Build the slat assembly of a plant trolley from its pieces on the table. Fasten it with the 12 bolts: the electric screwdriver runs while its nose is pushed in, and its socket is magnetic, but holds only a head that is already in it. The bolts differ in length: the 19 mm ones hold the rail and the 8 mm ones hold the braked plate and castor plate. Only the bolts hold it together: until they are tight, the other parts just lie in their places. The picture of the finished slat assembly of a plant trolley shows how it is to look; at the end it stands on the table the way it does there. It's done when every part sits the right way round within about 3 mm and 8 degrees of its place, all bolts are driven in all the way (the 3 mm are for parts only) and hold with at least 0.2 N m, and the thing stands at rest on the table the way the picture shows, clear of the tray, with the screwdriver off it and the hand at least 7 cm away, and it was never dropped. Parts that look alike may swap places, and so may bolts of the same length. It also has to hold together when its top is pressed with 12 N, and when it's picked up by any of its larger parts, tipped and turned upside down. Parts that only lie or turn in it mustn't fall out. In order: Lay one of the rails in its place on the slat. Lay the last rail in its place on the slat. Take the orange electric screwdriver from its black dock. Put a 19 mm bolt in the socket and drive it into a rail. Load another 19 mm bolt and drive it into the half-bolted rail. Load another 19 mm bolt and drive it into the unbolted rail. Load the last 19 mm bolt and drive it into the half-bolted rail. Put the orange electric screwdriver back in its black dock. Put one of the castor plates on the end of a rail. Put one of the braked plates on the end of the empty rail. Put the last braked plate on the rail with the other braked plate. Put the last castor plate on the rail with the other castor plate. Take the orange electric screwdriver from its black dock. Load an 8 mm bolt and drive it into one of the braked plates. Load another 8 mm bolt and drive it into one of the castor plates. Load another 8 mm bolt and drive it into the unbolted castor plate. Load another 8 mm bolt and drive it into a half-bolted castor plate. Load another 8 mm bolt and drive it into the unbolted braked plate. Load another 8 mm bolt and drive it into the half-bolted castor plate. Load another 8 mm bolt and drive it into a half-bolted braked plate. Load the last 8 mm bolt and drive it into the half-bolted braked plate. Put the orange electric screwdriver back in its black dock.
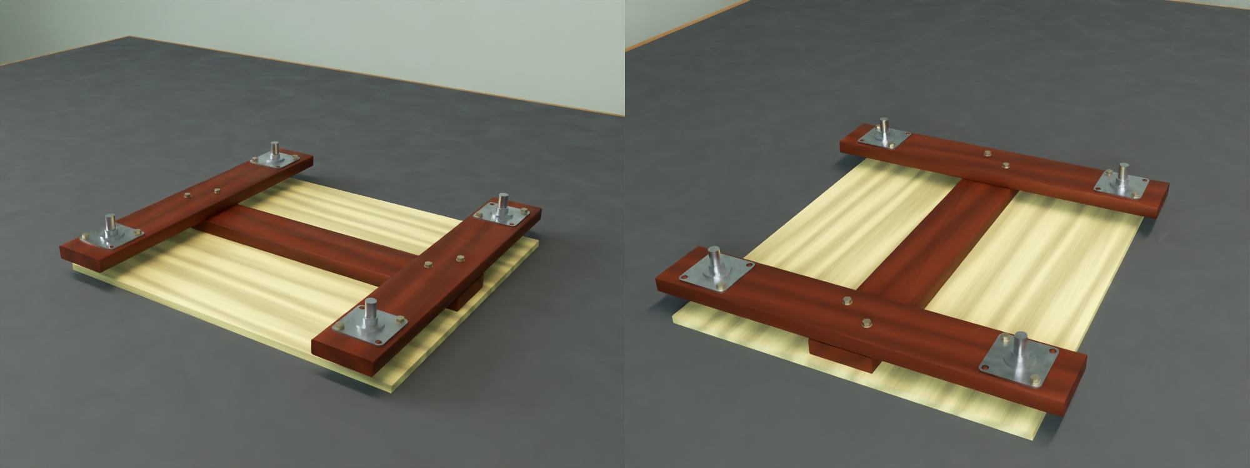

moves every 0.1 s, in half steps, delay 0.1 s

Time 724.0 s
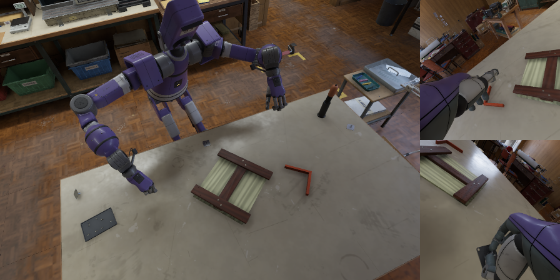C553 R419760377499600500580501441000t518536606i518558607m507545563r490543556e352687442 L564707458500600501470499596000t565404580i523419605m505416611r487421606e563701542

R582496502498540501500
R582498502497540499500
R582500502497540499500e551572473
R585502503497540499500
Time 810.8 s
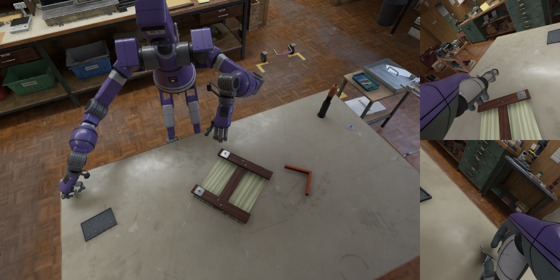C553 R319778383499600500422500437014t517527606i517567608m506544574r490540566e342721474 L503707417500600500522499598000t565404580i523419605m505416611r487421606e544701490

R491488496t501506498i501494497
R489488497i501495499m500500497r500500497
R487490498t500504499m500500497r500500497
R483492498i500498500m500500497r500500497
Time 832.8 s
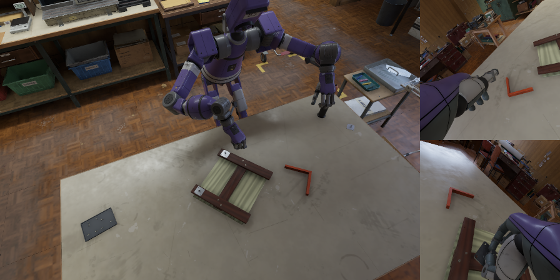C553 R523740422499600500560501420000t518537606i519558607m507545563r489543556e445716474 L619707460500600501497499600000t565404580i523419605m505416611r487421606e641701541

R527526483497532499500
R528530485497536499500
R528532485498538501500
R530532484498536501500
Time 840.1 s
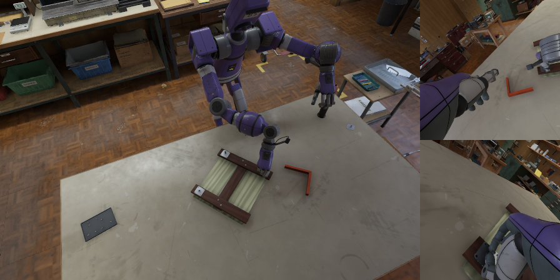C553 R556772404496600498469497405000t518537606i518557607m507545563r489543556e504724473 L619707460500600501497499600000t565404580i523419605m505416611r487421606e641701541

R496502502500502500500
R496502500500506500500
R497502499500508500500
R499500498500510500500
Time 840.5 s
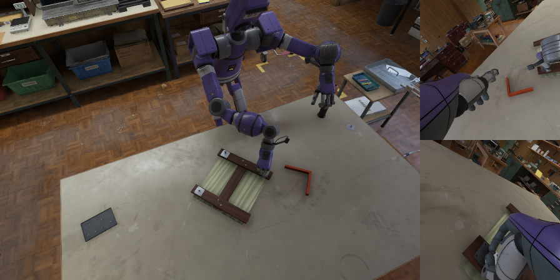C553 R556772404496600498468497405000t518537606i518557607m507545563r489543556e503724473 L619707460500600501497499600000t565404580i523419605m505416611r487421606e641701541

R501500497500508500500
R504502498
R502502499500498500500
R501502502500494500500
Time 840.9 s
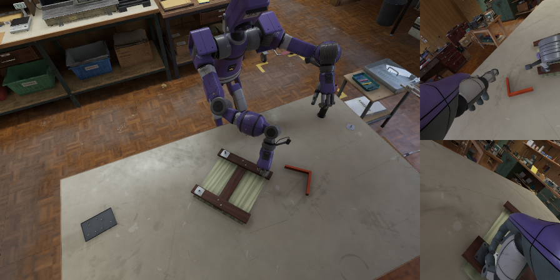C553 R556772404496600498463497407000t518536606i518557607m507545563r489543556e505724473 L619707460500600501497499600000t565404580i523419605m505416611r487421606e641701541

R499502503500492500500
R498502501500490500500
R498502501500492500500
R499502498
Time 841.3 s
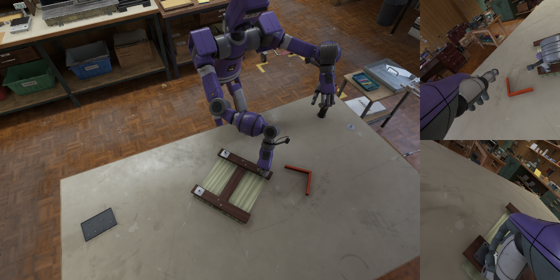C553 R556773404496600498469497405000t518537606i518557607m507545563r489543556e503725473 L619707460500600501497499600000t565404580i523419605m505416611r487421606e641701541

R499502498502502499500
R501502497502506499500
R502502499500506500500
hold
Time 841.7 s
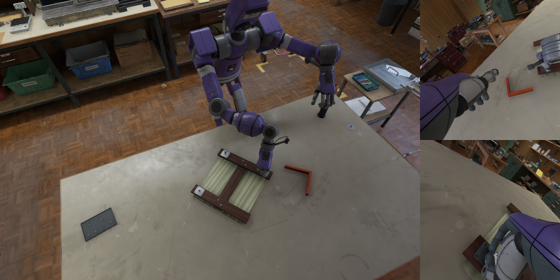C553 R556773404497600499468498405000t518537606i519557607m507545563r489543556e503724473 L619707460500600501497499600000t565404580i523419605m505416611r487421606e641701541

hold
hold
hold
hold
hold
hold
hold
hold
hold
hold
hold
hold
hold
hold
hold
Rt501505498
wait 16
Rt501504498
Rt500502499i500499499
Rt500499500i500501500
hold
Rt500498500i500502500
Rt500497500i499503500
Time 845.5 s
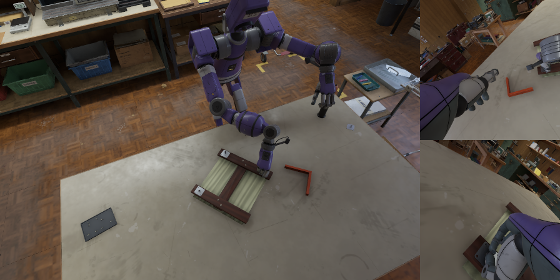C553 R556773404497600498467497406000t518536606i519557607m507545563r489543556e504724473 L619707460500600501497499600000t565404580i523419605m505416611r487421606e641701541

Rt500495501i499505500m500499505r500498504
Ri499504501m500498507r501497506
Rt500497500m500499508r501498508
Rm500500506
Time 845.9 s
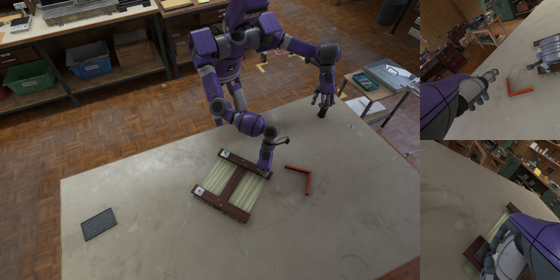C553 R556773404497600498467497406006t518532607i518562607m507544567r490541559e504724473 L619707460500600501497499600000t565404580i523419605m505416611r487421606e641701541

Ri500501500m499500504r500500504
R498494501m499500503
R498488501
R498480501r500500501
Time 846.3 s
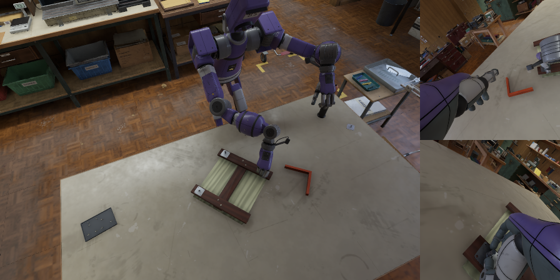C553 R556773404497600498467497406008t518531606i518563608m506543573r490540565e504724473 L619707460500600501497499600000t565404580i523419605m505416611r487421606e641701541

R497474499t500499500i500501500
R488474502
R479478507501500497500t500498500
R472484510503500496500e460506492
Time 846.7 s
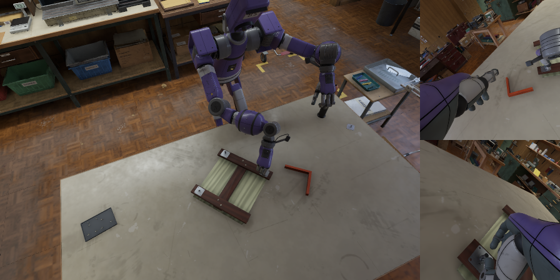C553 R555768404497600498467497406009t518530606i518564608m506543574r490540566e502724472 L619707460500600501497499600000t565404580i523419605m505416611r487421606e641701541

R469488510503500496500i500501500
R475492509504500498500
R483494507
R490496503502500499500
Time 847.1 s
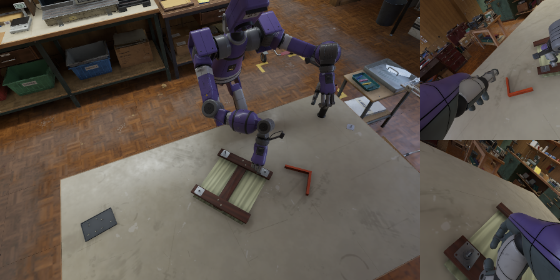C553 R549765406499600499467499406011t518529606i518565608m506543574r490540566e494725471 L619707460500600501497499600000t565404580i523419605m505416611r487421606e641701541

hold
hold
hold
hold
hold
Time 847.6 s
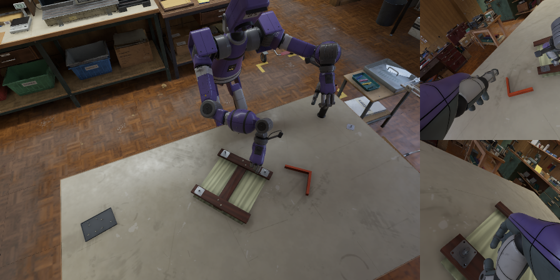C553 R548764407500600500467500406011t518529606i518566608m506543574r490540566e492726471 L619707460500600501497499600000t565404580i523419605m505416611r487421606e641701541

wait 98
Lt505506503i500498504m500502499
Lt512529519i498492514m500512496r500508497
Lt501560536i495482518m500531482r501523489
Lt468585541i494482514m501535470r502533473
Lt446579526i495486505m502526470r503530469
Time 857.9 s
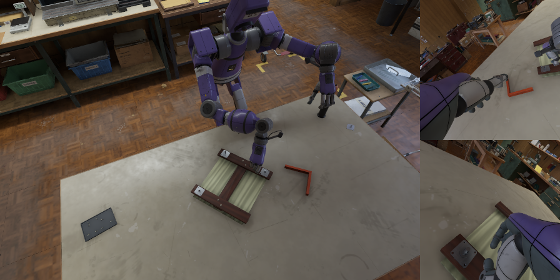C553 R548764407500600500467500406011t518529606i518566608m506543574r490540566e492726471 L619707460500600501497499600000t575430598i521409619m504430606r487431602e641701541

Lt453548510i497494500m502511482r502515476
Lt474526498m500503493
Lt487511497m500501497r500501494
Lt493506498m500501498r500501495
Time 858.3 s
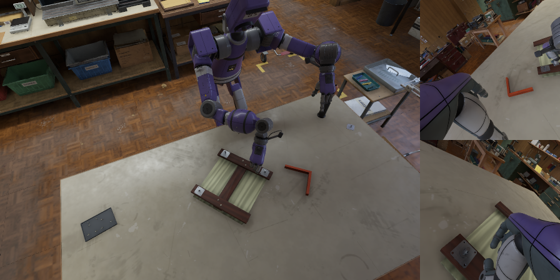C553 R548764407500600500467500406011t518529606i518566608m506543574r490540566e492726471 L619707460500600501497499600066t522506625i516395624m506456576r490459571e641701541

hold
hold
hold
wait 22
R498494501
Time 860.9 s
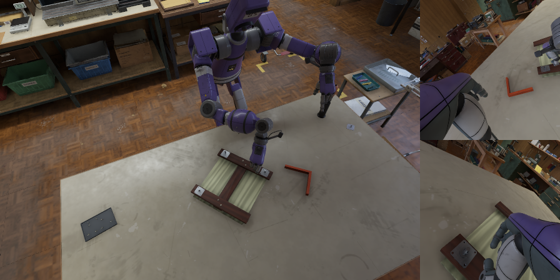C553 R548764407500600500467500406011t518529606i518566608m506543574r490540566e492726471 L619707460500600501497499600071t515512623i515395624m506456574r490460566e641701541

R496484502500498500500
R490470507500490500500
R484458513500484500500
R476450515500476500500
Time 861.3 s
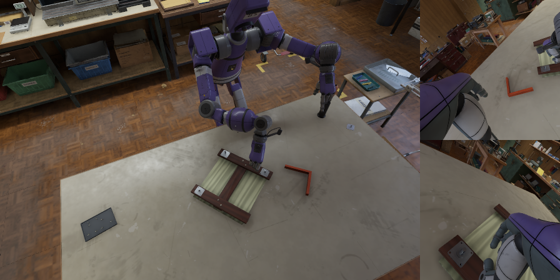C553 R547761407500600500470500405011t518529606i518566608m506543574r490540566e490725470 L619707460500600501497499600071t515512623i515395624m506456574r490460566e641701541

R473448517500468500500
R473446517500464500500
R473444517502464499500e443480491
R472440515502464499500
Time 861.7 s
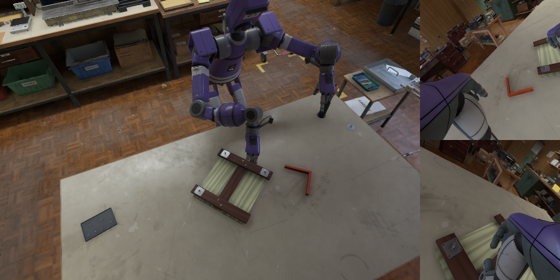C553 R541748411500600499494499400011t518529606i518566608m506543574r490540566e479724469 L619707460500600501497499600071t515512623i515395624m506456574r490460566e641701541

R470438516500464500500
R470440516500464500500
R470436516501462502500
R470438516503464501500
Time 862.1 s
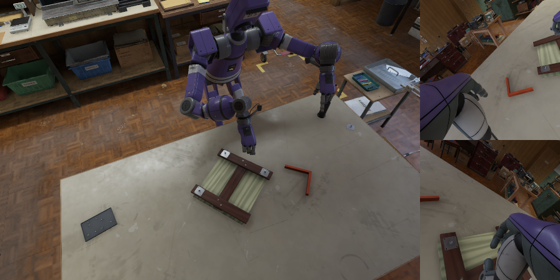C553 R535737414500600499518499402011t518529606i518566608m506543574r490540566e468719468 L619707460500600501497499600071t515512623i515395624m506456574r490460566e641701541

R470438516502464499500
R471440518502464499500
R472438519500464500500
R473444517500470500500
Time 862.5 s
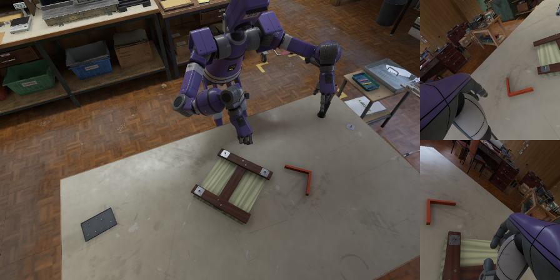C553 R528722419499600500547500412011t518529606i518566608m506543574r490540566e459714467 L619707460500600501497499600071t515512623i515395624m506456574r490460566e641701541

R475450513502474499500
R479456511502478499500
R481460510500484500500e483476498
R485470510501490502500
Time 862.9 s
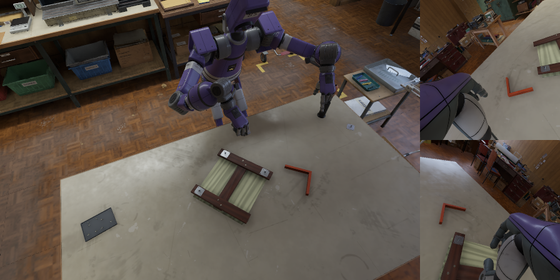C553 R523712422500600500563500422011t518529606i518566608m506543574r490540566e455709467 L619707460500600501497499600071t515512623i515395624m506456574r490460566e641701541

R490480507
R496492502502498499500
hold
R500500500
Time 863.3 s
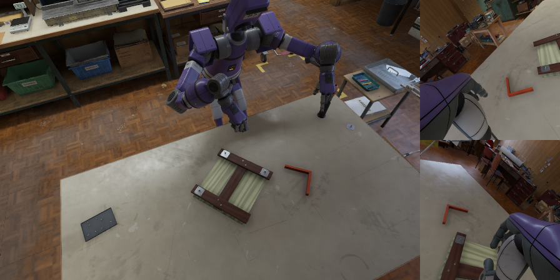C553 R521708423500600500565500424011t518529606i518566608m506543574r490540566e453706467 L619707460500600501497499600071t515512623i515395624m506456574r490460566e641701541

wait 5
B500501500
B501505500
B502510500
B502515500
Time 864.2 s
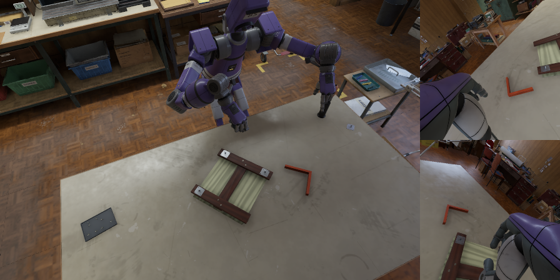C553 R522708423500600500565500424011t518529606i518566608m506543574r490540566e454706467 L619707460500600501497499600071t515512623i515395624m506456574r490460566e642701541

B503519500
B504523500
B504527500
B505530500
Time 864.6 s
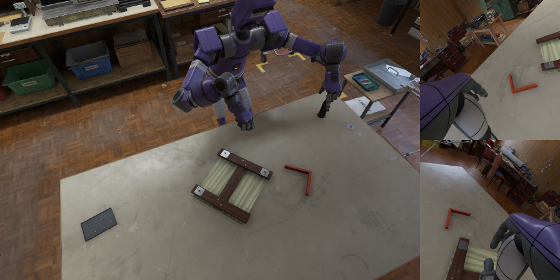C553 R530708425500600500565500424011t518529606i518566608m506543574r490540566e461706468 L627707461500600501497499600071t515512623i515395624m506456574r490460566e650701542

B505533500
B505535500
B506537500
B506538500
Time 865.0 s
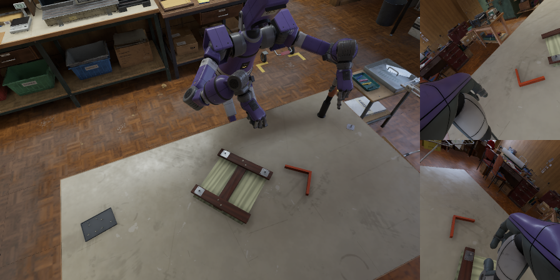C553 R543708428500600500565500424011t518529606i518566608m506543574r490540566e475706471 L641707464500600501497499600071t515512623i515395624m506456574r490460566e663701545

B506538500
B506538500
B506537500
B506535501
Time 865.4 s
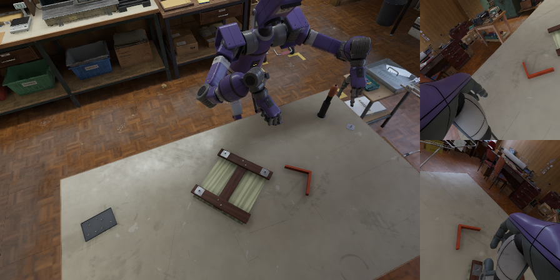C553 R560708431500600500565500424011t518529606i518566608m506543574r490540566e491706475 L657707468500600501497499600071t515512623i515395624m506456574r490460566e680701549

B505533501
B505531500
B504528500
B504524500
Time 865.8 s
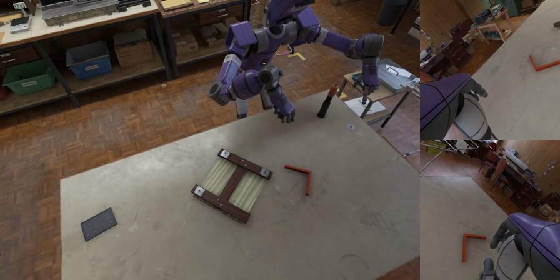C553 R574708434500600500565500424011t518529606i518566608m506543574r490540566e506706478 L672707471500600501497499600071t515512623i515395624m506456574r490460566e694701552

B503520500
B503516500
B502511500
B501506500
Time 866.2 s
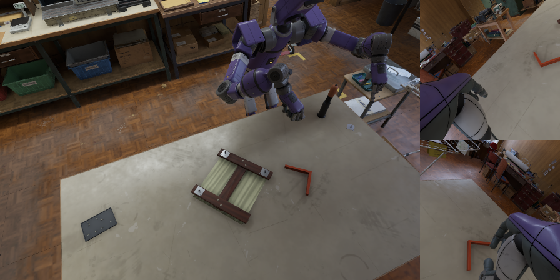C553 R583708436500600500565500424011t518529606i518566608m506543574r490540566e514706480 L681707473500600501497499600071t515512623i515395624m506456574r490460566e703701554

hold
hold
hold
hold
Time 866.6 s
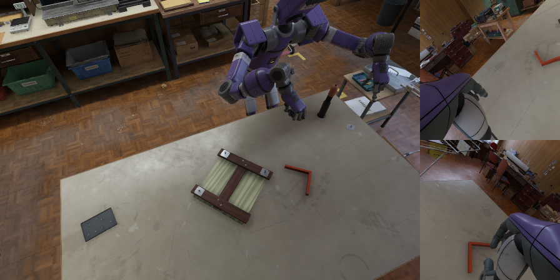C553 R584708437500600500565500424011t518529606i518566608m506543574r490540566e516706480 L682707473500600501497499600071t515512623i515395624m506456574r490460566e704701554

hold
hold
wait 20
L500502500t500496501i500504501
L503510501500502500500t500491501i500510501
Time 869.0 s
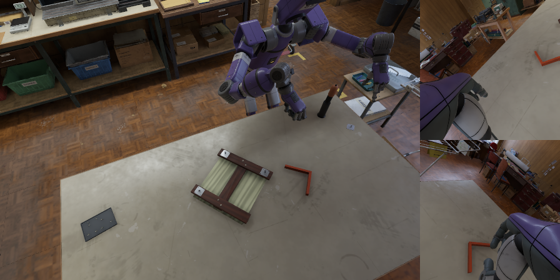C553 R585708436500600500565500424011t518529606i518566608m506543574r490540566e516706480 L682707473500600501497499600071t515512623i515395624m506456574r490460566e704701554

L508524503500504500500t500489501i500511501
L513542502500508500500t500489500i500513496
L518560504500514500500t500490496i500513489
L524580503500522500500t499488489i500514483
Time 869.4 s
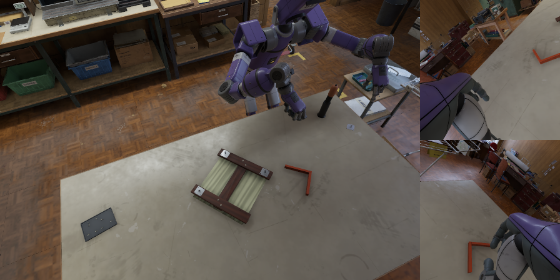C553 R585708436500600500565500424011t518529606i518566608m506543574r490540566e516706480 L684712474500600501500499600053t516501624i515408625m506456574r490460566e705704557

L529592503498524501500t500488483i500511486
L529598503498524501500t500491486i501510493
L530602505500526500500t501490492i501510499
L530602502500526500500t501489497i500505500
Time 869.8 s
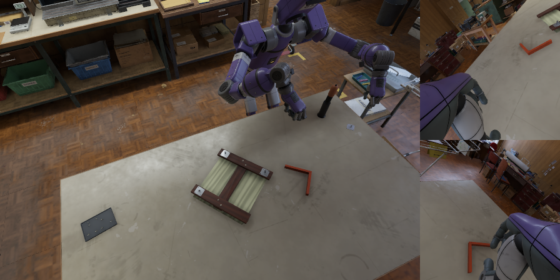C553 R585708437500600500565500424011t518529606i518566608m506543574r490540566e516706480 L689731474500600500517500599030t516485609i516425608m506456574r490460566e705711565

L529600503500526500500t501492499i500502500
L528600506498524501500t500500499i500503499m500500499
L523590506498522501500t500501499i501506498m500500497r500499498
L521576505499518498500t500498499i501508497r500500497
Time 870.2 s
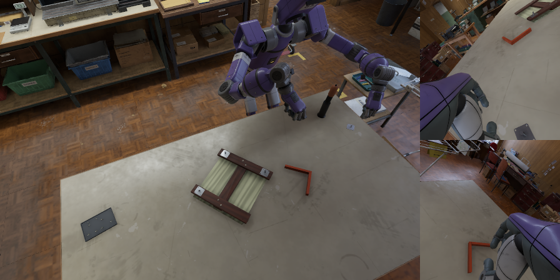C553 R585708436500600500565500424011t518529606i518566608m506543574r490540566e516706480 L695750475500600500534500594017t517476606i517430608m506457574r490460566e704718569

L518564504499516498500t500495499i501507498m500500497
L515552503500512500500t501494499m500500497r500500497
L511538503500506500500t501499501i499495502m500500502r500500503
L507526501m500500502
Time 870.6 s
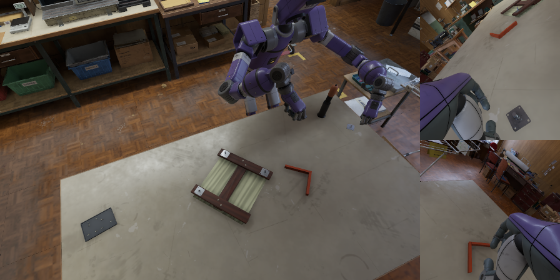C553 R585708436500600500565500424011t518529606i518566608m506543574r490540566e516706480 L699767476500600500546500589010t517473605i518439605m506457570r490460563e701722568

L503512501500502500500i499494502
L502504499m500500502
hold
hold
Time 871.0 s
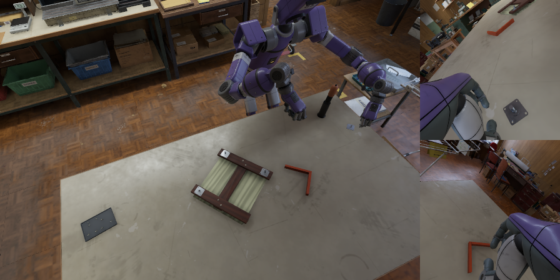C553 R585708436500600500565500424011t518529606i518566608m506543574r490540566e516706480 L700771476500600500548500588014t517474606i517433608m506457573r490460566e700723568

hold
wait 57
L496502502
L492504502500504500500
L485508506500510500500t500498499i500502499
